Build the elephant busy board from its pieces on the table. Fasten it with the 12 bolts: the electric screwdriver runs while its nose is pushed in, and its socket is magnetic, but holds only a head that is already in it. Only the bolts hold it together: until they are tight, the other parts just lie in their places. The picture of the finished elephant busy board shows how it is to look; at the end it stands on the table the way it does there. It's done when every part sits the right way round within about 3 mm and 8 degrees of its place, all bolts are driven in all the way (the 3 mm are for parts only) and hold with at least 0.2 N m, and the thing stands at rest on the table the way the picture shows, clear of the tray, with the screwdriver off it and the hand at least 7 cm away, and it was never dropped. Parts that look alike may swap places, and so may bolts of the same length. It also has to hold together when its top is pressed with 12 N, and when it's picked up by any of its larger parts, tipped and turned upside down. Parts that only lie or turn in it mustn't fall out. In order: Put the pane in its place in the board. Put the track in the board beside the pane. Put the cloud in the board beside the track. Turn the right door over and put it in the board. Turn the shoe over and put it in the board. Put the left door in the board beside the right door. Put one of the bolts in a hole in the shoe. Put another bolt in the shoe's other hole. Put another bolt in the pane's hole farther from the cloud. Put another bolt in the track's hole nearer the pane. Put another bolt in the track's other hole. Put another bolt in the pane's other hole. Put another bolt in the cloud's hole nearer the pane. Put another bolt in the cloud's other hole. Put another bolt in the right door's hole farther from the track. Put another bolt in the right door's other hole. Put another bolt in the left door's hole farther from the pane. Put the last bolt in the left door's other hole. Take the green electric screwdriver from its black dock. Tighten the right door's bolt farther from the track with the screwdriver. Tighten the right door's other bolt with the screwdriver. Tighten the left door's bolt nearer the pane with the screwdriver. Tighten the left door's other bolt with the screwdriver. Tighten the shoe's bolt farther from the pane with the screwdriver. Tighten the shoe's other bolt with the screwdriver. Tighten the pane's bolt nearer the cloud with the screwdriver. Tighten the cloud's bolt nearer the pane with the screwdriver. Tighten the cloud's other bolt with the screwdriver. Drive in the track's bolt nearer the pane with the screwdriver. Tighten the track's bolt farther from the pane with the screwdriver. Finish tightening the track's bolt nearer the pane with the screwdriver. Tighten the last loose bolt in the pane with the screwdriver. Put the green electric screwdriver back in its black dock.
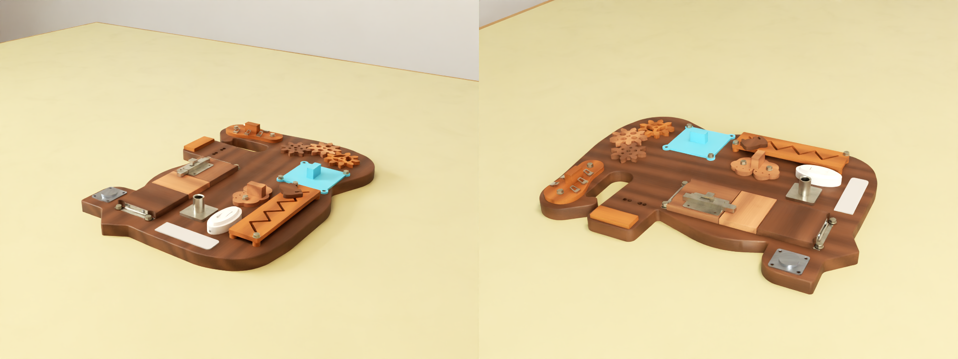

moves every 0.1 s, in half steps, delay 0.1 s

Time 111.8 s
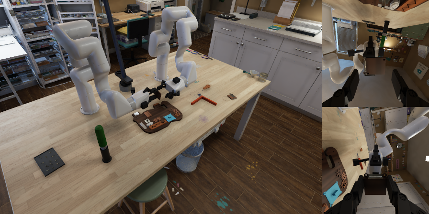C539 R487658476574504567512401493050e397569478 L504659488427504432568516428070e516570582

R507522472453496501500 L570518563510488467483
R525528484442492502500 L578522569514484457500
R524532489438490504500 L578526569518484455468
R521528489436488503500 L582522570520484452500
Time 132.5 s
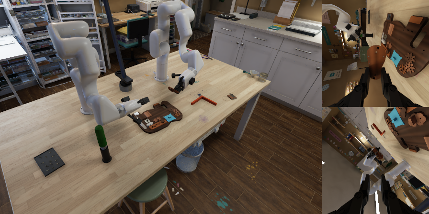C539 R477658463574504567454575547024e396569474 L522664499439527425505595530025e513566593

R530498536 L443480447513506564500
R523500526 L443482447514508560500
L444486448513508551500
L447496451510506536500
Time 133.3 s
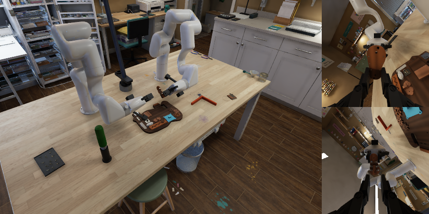C539 R482657469574500567457577548024e398570474 L500660478427497432456578544025e523574576

hold
hold
hold
hold
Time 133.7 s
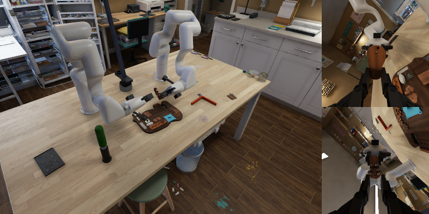C539 R482657469574500567457577548024e398570474 L499661477427498431456578544025e523574576

hold
L500500500
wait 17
R509500507
R522500520
R529498528
R525500523
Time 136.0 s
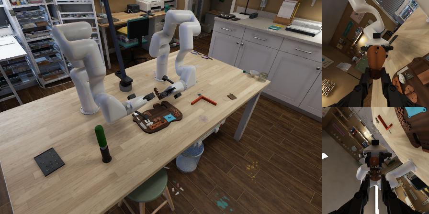C539 R485657473574500567457577548024e399570475 L499661477427498431456578544025e523574576

R519500515
R514500511
R511500506
R508500506
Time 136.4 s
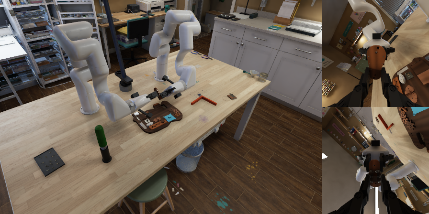C539 R489657475574500567457577548024e399570476 L499661477427498431456578544025e523574576

R505500504
hold
R503500502
R502500501
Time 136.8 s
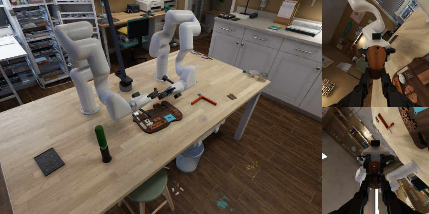C539 R490657476574500567457577548024e400570476 L499661477427498431456578544025e523574576

hold
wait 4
R500500500500500500476
hold
hold
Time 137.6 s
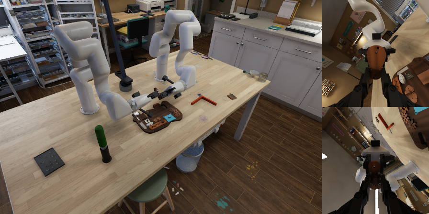C539 R490657476574500567457577548023e400570476 L499661477427498431456578544025e523574576

hold
hold
L500500500
hold
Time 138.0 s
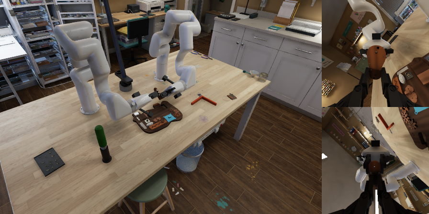C539 R490657476574500567457577548007e400570476 L499661477427498431456578544025e523574576

hold
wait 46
L500500500500500500515
hold
hold
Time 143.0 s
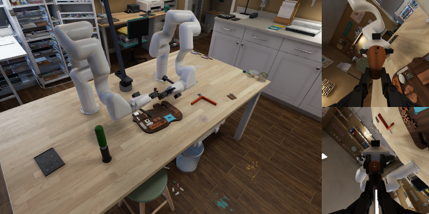C539 R490657476574500567457577548007e400570476 L499661477427498431456578544025e523574576

hold
hold
hold
hold
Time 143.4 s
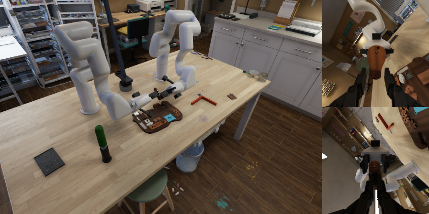C539 R490657476574500567457577548007e400570476 L499661477427498431456578544040e523574576

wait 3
L509500507
L525500523
R495502496498498503500 L546502539497498495500
R482508488490496510500 L554504545489498481500
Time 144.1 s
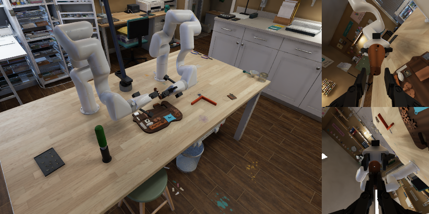C539 R489658476574501567456576547007e399570476 L504661482428498431457579543040e524573578

R484518495479492517500 L559508542480496464504
R504532524465486528500 L568512536471492444500
R528540555453482537500 L568514531466490430509
R538544561446482539500 L570512527464492423500
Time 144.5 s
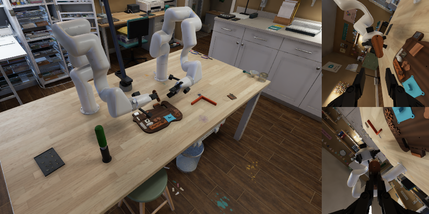C539 R490664481563533570437574522007e395567482 L518663490434512426493597522049e521570584

R537544557445482538500 L567512528468496421511
R536542561443480537500 L574512528469498420500
R535538559443480534500 L570512527472504419510
R534538560443480534500 L574514528476506417500
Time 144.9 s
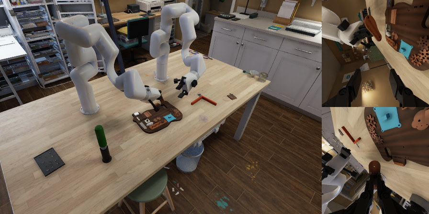C539 R497673492541571557420558486007e395566489 L533666496447530421548588500065e516567591

R533536554442480531500 L570510527481510418500
R535536559442478531500 L576510530483512418500
R535536556442478528500 L576512530485518419500
R534536557442478528500 L574510528489522417500
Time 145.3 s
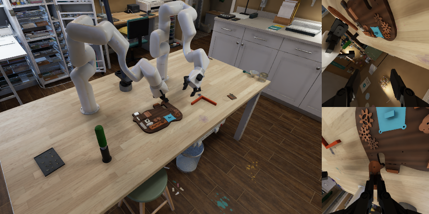C539 R503680501519593533415532459007e403568492 L547668501459545421584553486065e512565595

R532538550446478526500 L573512530493526418500
R527540540455482521500 L573512530496528421500
R519544525468488515500 L575516534501532422500
R510542516483494509500 L577516535504536424500
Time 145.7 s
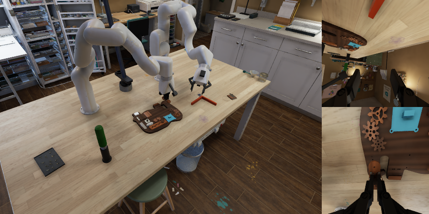C539 R509688510502600503418503442007e416574497 L562671508474562426594498466065e511565597

R504534508 L581514536507542427500
R500522503 L583516537513546429500
R500508503 L578514536515548433500
R500506500 L578512536518554435500
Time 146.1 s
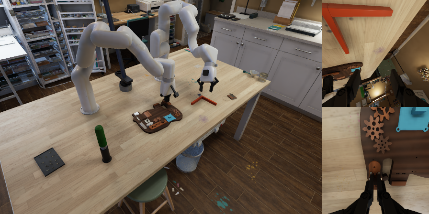C539 R509693511500600500419500442007e419577498 L581674517489578438561456434065e513566596

L581512539522558441500
R500504500 L583512537523560445500
L586514540524562450500
L587514538528566456500
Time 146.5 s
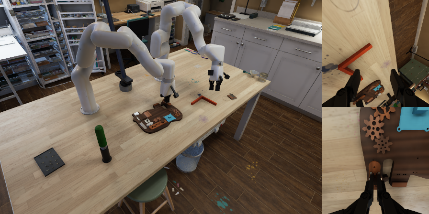C539 R509693511500600501419500442007e420577498 L595677523496588453515454413065e519567593

L590512538529570460500
L584512536530572465500
L583514537532572472500
L584514539533574478500
